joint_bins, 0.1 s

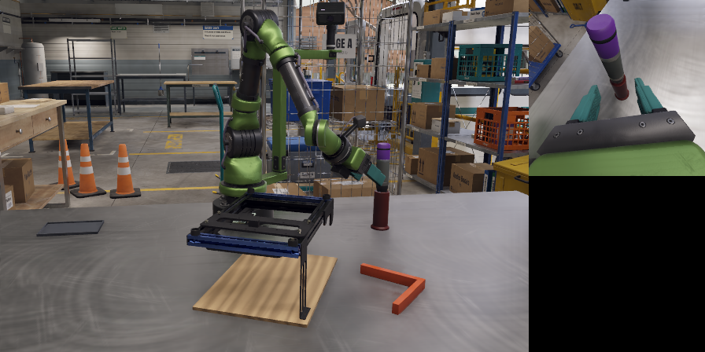R joints 27 12 13 134 50 68 22, 329 96 146, 24 78 -57, 96 -29 0, 62. Camera 859 -1052 431, -58 78 -22, 80 60 0

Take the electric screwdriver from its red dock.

128 128 128 128 128 128 128 167
